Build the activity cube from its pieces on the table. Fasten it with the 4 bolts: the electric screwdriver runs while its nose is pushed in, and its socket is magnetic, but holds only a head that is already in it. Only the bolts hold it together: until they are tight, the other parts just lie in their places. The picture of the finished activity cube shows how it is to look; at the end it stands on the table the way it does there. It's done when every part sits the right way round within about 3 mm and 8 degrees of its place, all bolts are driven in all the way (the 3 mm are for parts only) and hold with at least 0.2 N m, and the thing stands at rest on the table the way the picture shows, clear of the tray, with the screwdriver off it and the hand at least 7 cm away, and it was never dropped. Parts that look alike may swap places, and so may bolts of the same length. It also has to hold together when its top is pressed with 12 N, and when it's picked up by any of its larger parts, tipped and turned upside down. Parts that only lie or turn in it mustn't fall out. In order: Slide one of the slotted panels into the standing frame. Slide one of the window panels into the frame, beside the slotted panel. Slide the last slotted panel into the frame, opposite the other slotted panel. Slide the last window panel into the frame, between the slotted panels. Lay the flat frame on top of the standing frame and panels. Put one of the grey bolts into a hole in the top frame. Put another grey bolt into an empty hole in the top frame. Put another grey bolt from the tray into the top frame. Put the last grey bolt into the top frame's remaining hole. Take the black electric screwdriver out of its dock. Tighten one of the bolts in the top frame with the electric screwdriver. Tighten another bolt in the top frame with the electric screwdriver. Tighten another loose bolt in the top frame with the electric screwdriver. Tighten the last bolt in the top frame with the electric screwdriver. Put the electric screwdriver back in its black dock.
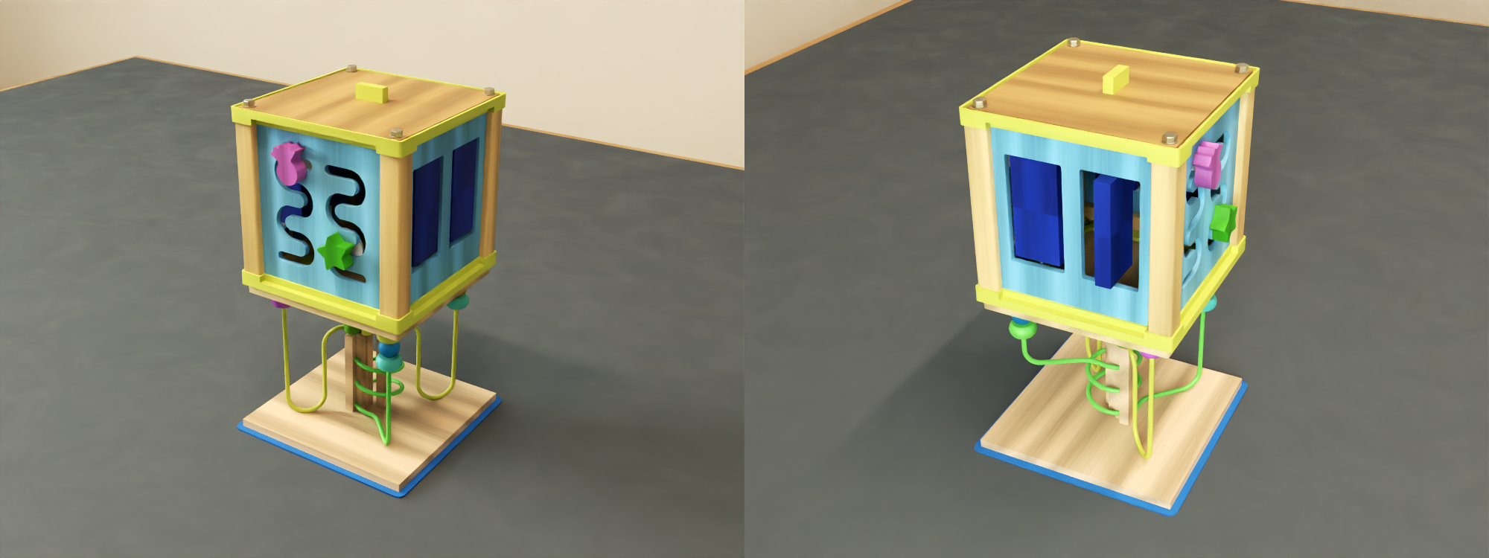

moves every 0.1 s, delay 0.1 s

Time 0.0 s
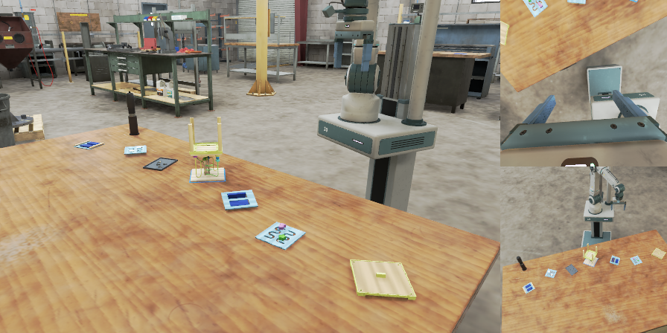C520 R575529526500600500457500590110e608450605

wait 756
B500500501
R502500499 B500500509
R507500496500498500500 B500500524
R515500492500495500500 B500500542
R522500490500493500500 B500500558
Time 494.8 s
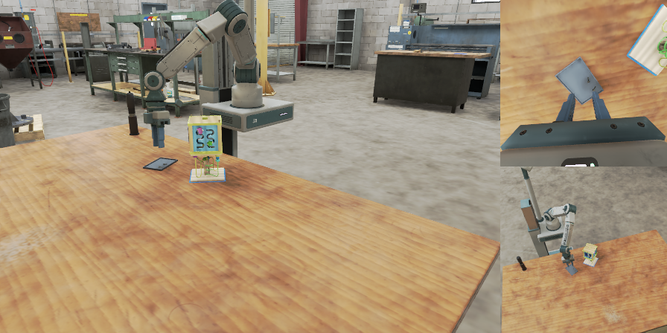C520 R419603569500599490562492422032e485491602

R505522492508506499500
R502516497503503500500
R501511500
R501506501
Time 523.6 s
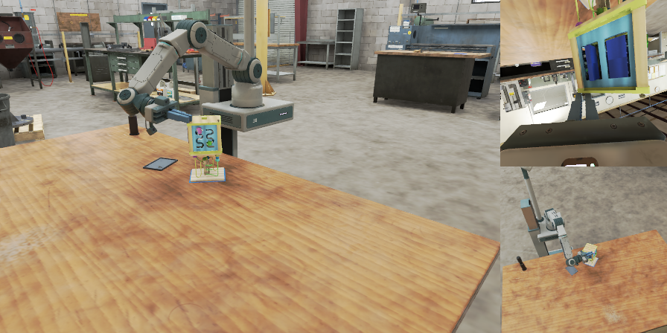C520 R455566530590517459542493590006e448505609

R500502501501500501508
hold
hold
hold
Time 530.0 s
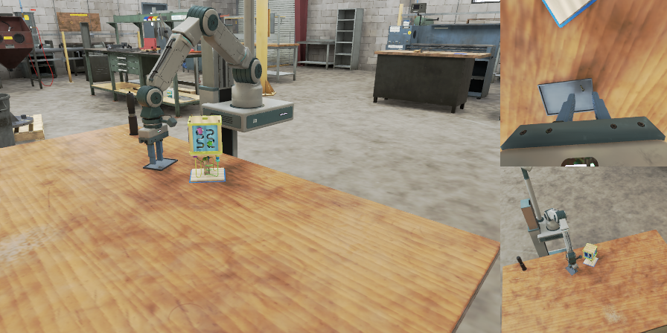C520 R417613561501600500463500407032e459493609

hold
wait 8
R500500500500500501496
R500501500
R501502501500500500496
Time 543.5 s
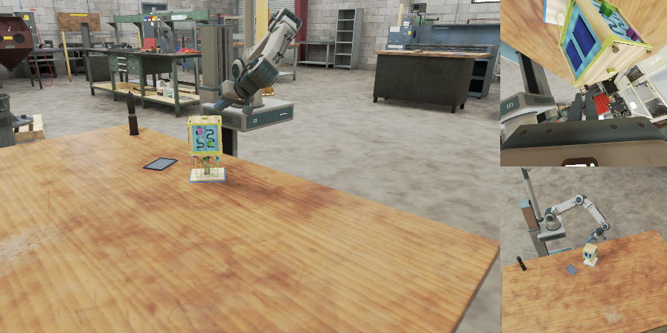C520 R473564557436555553425468443006e534498604

R500505500
R500504500
R500503500
hold
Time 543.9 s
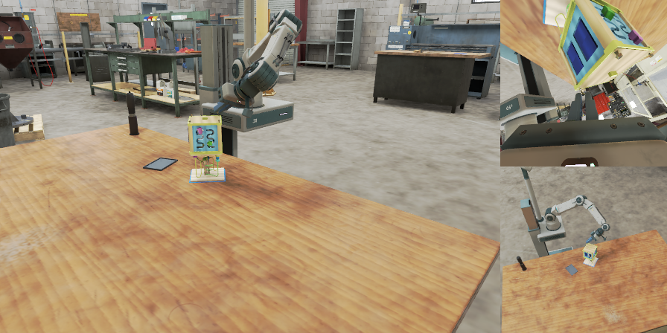C520 R473565557435555553425467443006e534499604

R500502501501500501500
R500502501504500504500
R500501500507500509500
R501501500510500512500
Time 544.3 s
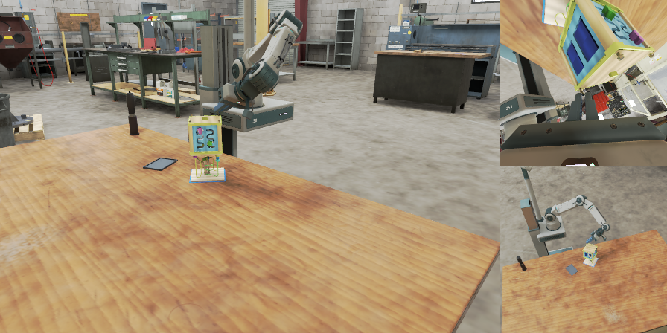C520 R473566557433550555426466442006e535503602

R501499499511500513500
R502499499511500513500
R502500499511500513500
R502500499509500511500
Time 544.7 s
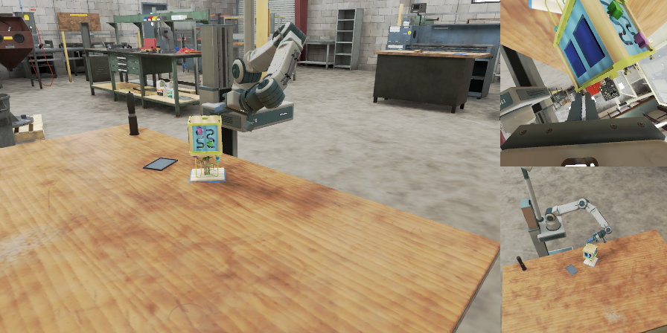C520 R474566557427532560432463437006e537511599

R501500499
hold
R499500500500500500500
hold
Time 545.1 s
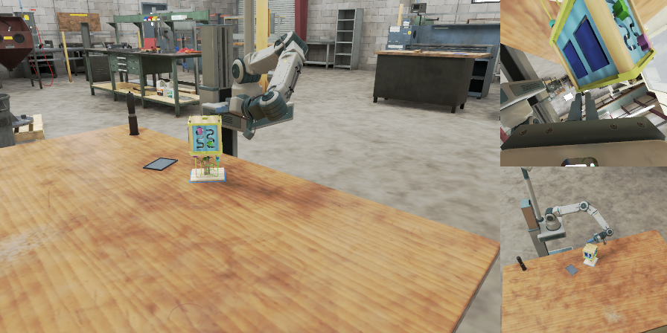C520 R475566556424520562435461434006e539518598

hold
hold
hold
hold
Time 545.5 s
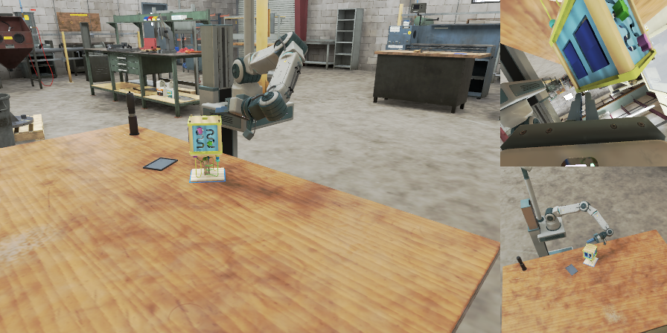C520 R474566556424520563435461434006e538518598

hold
hold
hold
R500501500500500498500
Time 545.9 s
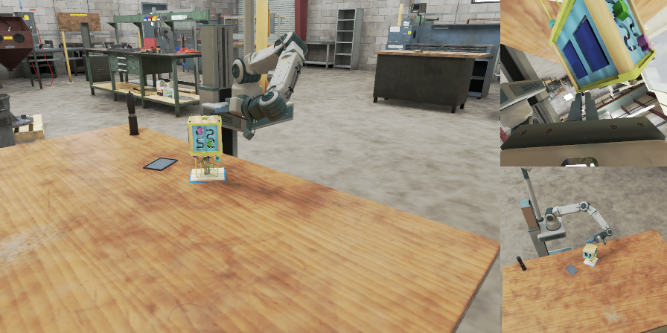C520 R474566556424520562435461434006e538518598

R499502500
R499502500
hold
hold
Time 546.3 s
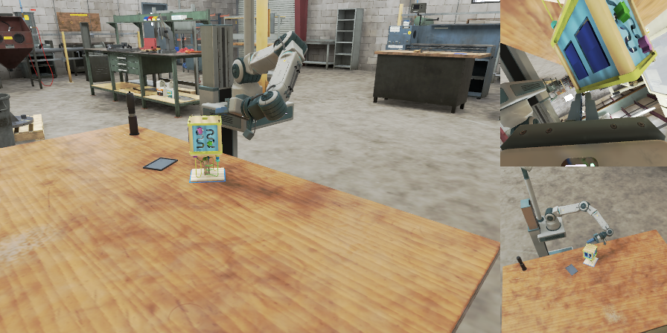C520 R474566556425521563435463434006e538518597

hold
hold
hold
hold
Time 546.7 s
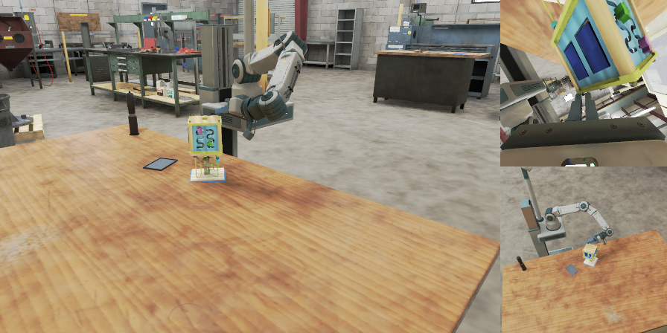C520 R474566556425521563435463434006e538518597

hold
hold
hold
hold
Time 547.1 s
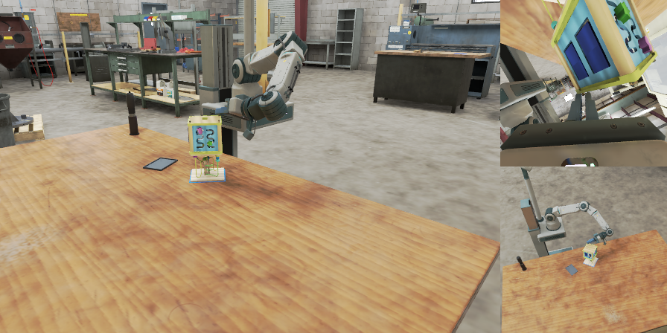C520 R474566556425521563435463434006e538518597

hold
hold
hold
hold
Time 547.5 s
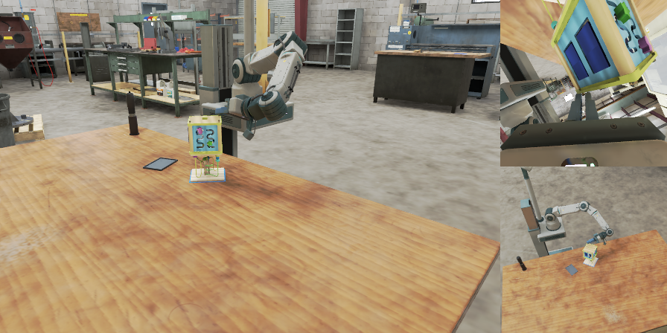C520 R474566556425521563435463434006e538518597

hold
hold
hold
hold
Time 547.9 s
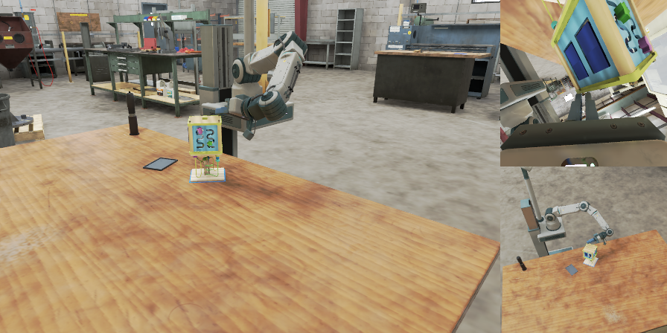C520 R474566556425521563435463434006e538518597

hold
hold
hold
hold
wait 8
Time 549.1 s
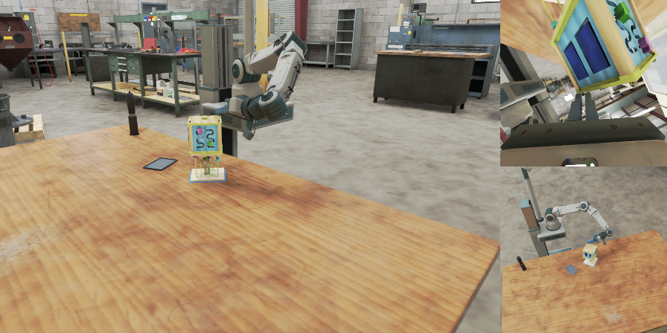C520 R474566556425521563435463434006e538518597

hold
hold
hold
hold
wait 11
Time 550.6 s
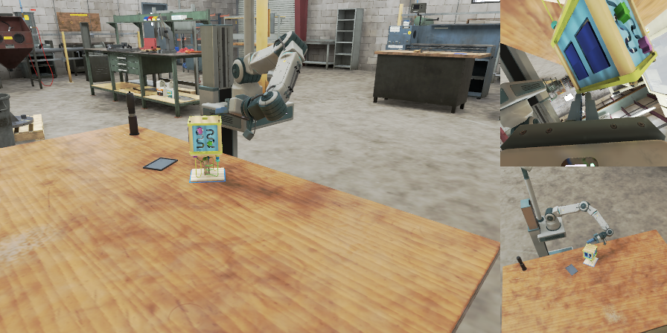C520 R474566556425521563435463434006e538518597

hold
hold
hold
hold
hold
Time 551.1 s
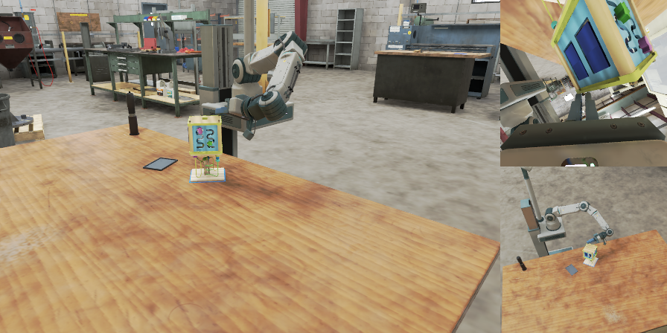C520 R474566556425521563435463434006e538518597

hold
hold
hold
hold
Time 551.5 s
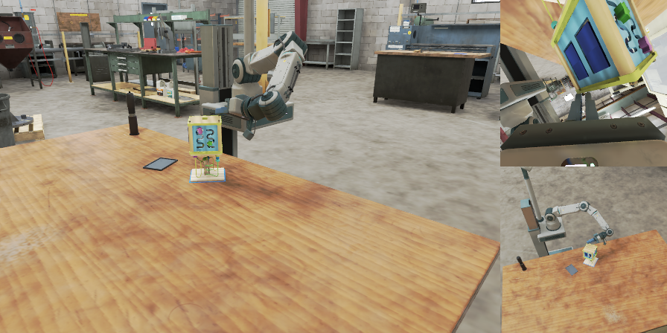C520 R474566556425521563435463434006e538518597

hold
hold
hold
hold
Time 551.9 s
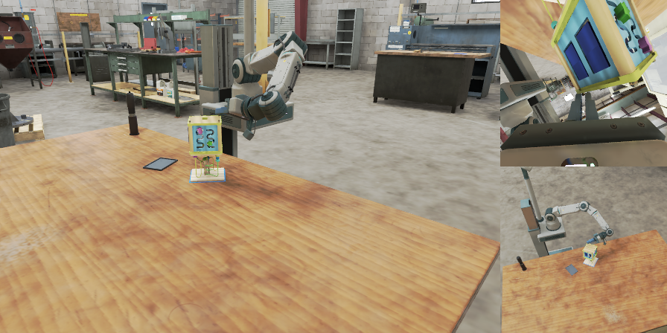C520 R474566556425521563435463434006e538518597

hold
hold
hold
hold
hold
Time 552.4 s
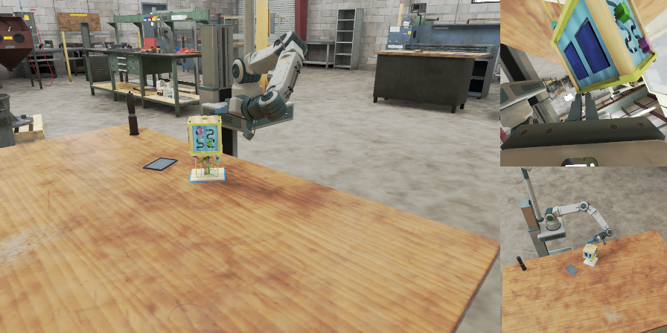C520 R474566556425521563435463434006e538518597

hold
hold
hold
hold
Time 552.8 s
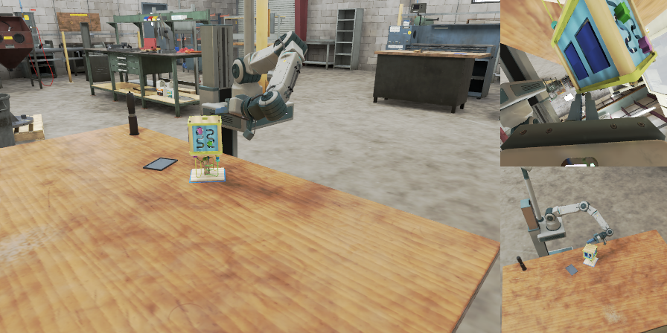C520 R474566556425521563435463434006e538518597

hold
hold
hold
hold
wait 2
